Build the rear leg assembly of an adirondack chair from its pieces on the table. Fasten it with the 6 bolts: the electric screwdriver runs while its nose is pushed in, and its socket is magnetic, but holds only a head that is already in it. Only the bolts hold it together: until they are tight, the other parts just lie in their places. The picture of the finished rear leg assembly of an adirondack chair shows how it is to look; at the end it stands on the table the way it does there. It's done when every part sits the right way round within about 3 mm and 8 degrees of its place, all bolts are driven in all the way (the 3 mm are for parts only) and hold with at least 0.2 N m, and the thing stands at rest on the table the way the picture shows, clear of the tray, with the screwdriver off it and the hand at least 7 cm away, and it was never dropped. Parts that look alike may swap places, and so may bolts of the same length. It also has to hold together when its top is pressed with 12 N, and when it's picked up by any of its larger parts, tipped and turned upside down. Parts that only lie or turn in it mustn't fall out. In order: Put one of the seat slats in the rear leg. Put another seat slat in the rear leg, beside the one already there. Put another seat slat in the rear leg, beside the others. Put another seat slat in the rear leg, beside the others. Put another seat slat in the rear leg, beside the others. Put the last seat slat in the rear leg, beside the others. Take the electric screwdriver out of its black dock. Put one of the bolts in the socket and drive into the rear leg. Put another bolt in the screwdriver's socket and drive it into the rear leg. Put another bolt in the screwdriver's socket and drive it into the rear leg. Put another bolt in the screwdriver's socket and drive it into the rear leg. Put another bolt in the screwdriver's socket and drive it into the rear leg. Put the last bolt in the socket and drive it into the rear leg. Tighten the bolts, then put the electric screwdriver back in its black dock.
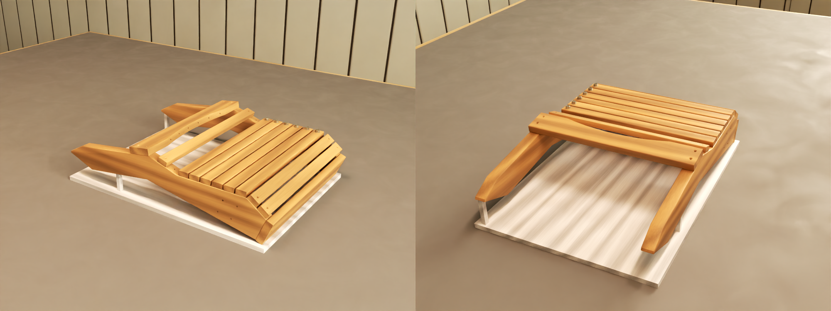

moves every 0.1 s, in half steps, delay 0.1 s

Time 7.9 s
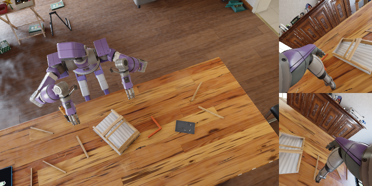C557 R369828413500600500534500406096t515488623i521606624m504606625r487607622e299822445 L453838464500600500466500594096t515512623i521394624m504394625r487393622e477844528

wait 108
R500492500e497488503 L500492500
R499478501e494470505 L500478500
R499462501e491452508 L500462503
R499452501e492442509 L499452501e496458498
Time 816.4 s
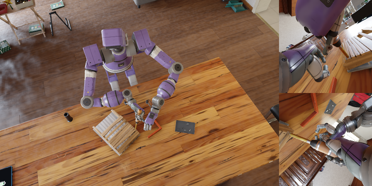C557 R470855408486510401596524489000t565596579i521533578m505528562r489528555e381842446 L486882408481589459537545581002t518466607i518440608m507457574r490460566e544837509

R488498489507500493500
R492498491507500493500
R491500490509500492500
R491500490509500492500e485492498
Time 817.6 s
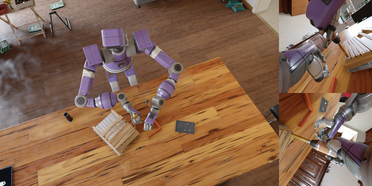C557 R464856402489527404599511492000t565596579i521533578m505528562r489528555e372839447 L486882408481589459537545581002t518466607i518440608m507457574r490460566e544838509

R491502490507500493500
R491502490507500493500
R491502490509500492500
R491502490507500493500
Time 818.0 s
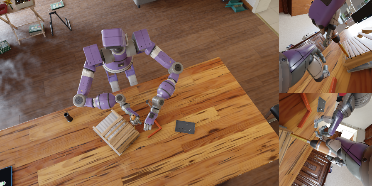C557 R463856400491533406599507492000t565596579i521533578m505528562r489528555e369838448 L486882408481589459537545581002t518466607i518440608m507457574r490460566e544838509

R493502493505500493500
hold
Ri501500494
R500500500
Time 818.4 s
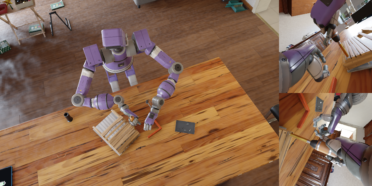C557 R461857399492537407600503492000t565596579i521533578m505528562r489528555e367838448 L486882408481589459537545581002t518466607i518440608m507457574r490460566e544838509

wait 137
R500498500
R500494500
R500486497
R499478499
R487478488e489478494
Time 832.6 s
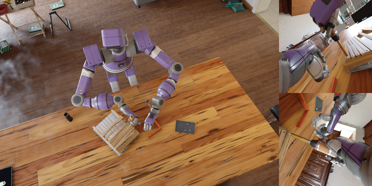C557 R461854398492536407600503492000t565596579i521533578m505528562r489528555e367837448 L486882408481589459537545581002t518466607i518440608m507457574r490460566e544838509

R470484473
R454488458
R443494451
R438496445
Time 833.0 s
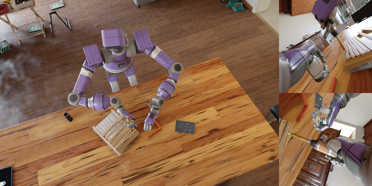C557 R453852391492536407600503492000t565596579i521533578m505528562r489528555e360832449 L486882408481589459537545581002t518466607i518440608m507457574r490460566e544838509

R435498442
R438498443
R437498441
R437498441
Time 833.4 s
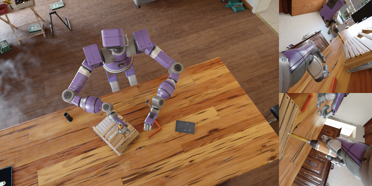C557 R442852380492536407600503492000t565596579i521533578m505528562r489528555e353828451 L486882408481589459537545581002t518466607i518440608m507457574r490460566e544838509

R435498442e472470511
R441500448
R445502453
R462508467
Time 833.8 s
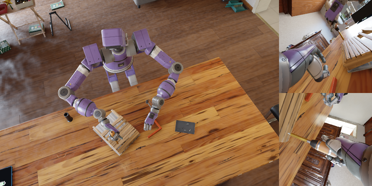C557 R428852368492536407600503492000t565596579i521533578m505528562r489528555e346822454 L486882408481589459537545581002t518466607i518440608m507457574r490460566e544837509

R478508482i500500494
R493508495
hold
hold
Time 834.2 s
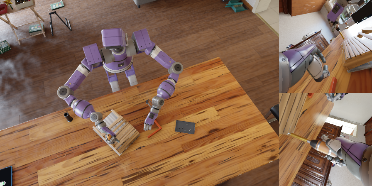C557 R425854365492536407600503492000t565596579i521533578m505528562r489528555e346822454 L486882408481589459537545581002t518466607i518440608m507457574r490460566e544837509

hold
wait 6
R500500500
hold
hold
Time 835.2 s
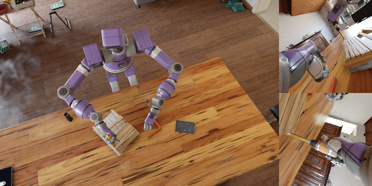C557 R425854365492536407600503492000t565596579i521533578m505528562r489528555e346822454 L486882408481589459537545581002t518466607i518440608m507457574r490460566e544837509

hold
hold
hold
hold
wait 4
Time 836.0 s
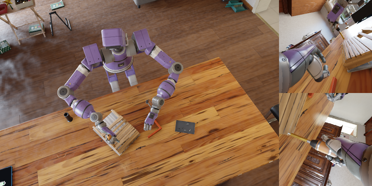C557 R425854365492536407600503492000t565596579i521533578m505528562r489528555e346822454 L486882408481589459537545581002t518466607i518440608m507457574r490460566e544837509

hold
hold
hold
hold
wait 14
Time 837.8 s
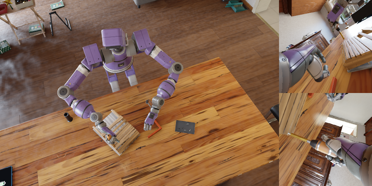C557 R425854365492536407600503492000t565596579i521533578m505528562r489528555e346822454 L486882408481589459537545581002t518466607i518440608m507457574r490460566e544837509

hold
hold
hold
hold
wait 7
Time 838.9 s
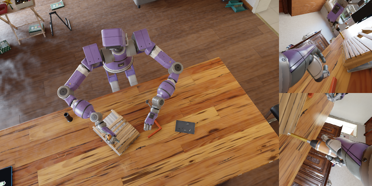C557 R425854365492536407600503492000t565596579i521533578m505528562r489528555e346822454 L486882408481589459537545581002t518466607i518440608m507457574r490460566e544837509

hold
hold
hold
hold
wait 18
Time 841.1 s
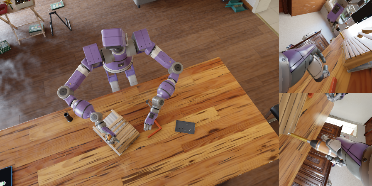C557 R425854365492536407600503492000t565596579i521533578m505528562r489528555e346822454 L486882408481589459537545581002t518466607i518440608m507457574r490460566e544837509

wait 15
R499500501
R499502501
R499504501
hold
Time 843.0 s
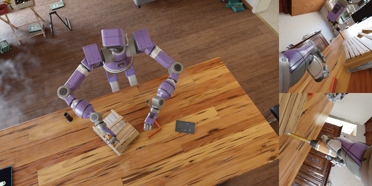C557 R425854365492536407600503492000t565596579i521533578m505528562r489528555e346823455 L486882408481589459537545581002t518466607i518440608m507457574r490460566e544837509

hold
R500500503
hold
hold
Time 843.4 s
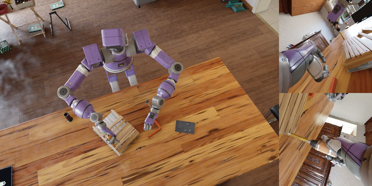C557 R425854365492536407600503492000t565596579i521533578m505528562r489528555e346823455 L486882408481589459537545581002t518466607i518440608m507457574r490460566e544837509

R500500500
hold
hold
hold
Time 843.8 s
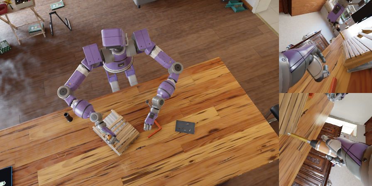C557 R424854365492536407600503492000t565596579i521533578m505528562r489528555e346823455 L486882408481589459537545581002t518466607i518440608m507457574r490460566e544837509

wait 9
Ri500500494
hold
hold
hold
hold
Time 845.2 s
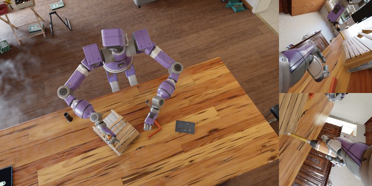C557 R424854365492536407600503492000t565596579i521533577m505528562r489528555e346823455 L486882408481589459537545581002t518466607i518440608m507457574r490460566e544837509

hold
hold
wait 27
Ri501500494
hold
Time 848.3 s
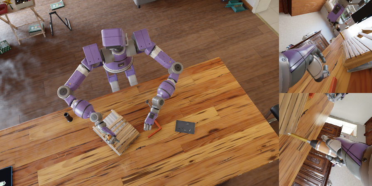C557 R424854365492536407600503492000t565596579i521532577m505528562r489528555e346823455 L486882408481589459537545581002t518466607i518440608m507457574r490460566e544837509

hold
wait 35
R501500499
hold
R504500499
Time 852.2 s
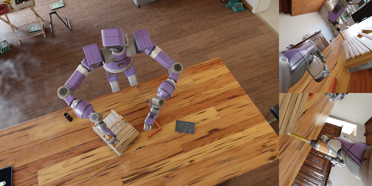C557 R425854365492536407600503492000t565596579i521532577m505528562r489528555e346823455 L486882408481589459537545581002t518466607i518440608m507457574r490460566e544837509

Ri500500494
R503500497
hold
R501500499
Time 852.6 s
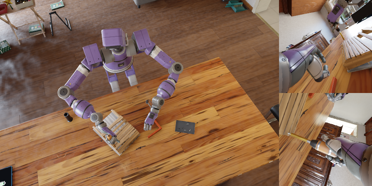C557 R425855365492537407600503493000t565596579i521532577m505528562r489528555e346823454 L486882408481589459537545581002t518466607i518440608m507457574r490460566e544837509

R503500497
hold
hold
hold
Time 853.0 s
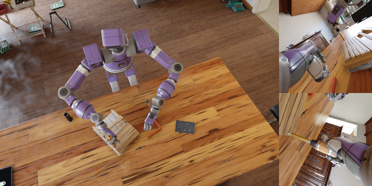C557 R426855364492537407600503492000t565596579i521532577m505528562r489528555e347823454 L486882408481589459537545581002t518466607i518440608m507457574r490460566e544837509

hold
hold
R500498500
hold
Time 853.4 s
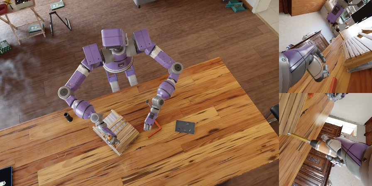C557 R426855364492536407600503492000t565596579i521532577m505528562r489528555e347823454 L486882408481589459537545581002t518466607i518440608m507457574r490460566e544837509

hold
hold
hold
hold
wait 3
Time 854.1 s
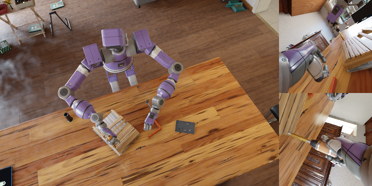C557 R426855364492536407600503492000t565596579i521532577m505528562r489528555e347823454 L486882408481589459537545581002t518466607i518440608m507457574r490460566e544837509

hold
hold
hold
hold
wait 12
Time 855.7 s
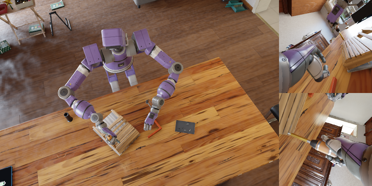C557 R426855364492536407600503492000t565596579i521532577m505528562r489528555e347823454 L486882408481589459537545581002t518466607i518440608m507457574r490460566e544837509

hold
hold
hold
hold
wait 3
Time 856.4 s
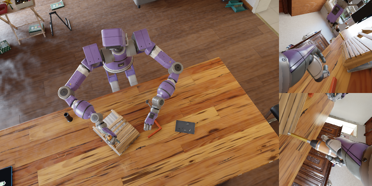C557 R426855364492536407600503492000t565596579i521532577m505528562r489528555e347823454 L486882408481589459537545581002t518466607i518440608m507457574r490460566e544837509

hold
hold
hold
hold
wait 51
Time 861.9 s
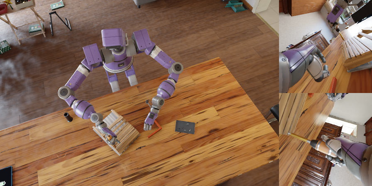C557 R426855364492536407600503492000t565596579i521532577m505528562r489528555e347823454 L486882408481589459537545581002t518466607i518440608m507457574r490460566e544837509

hold
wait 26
R501496501
R501492501
R500490500
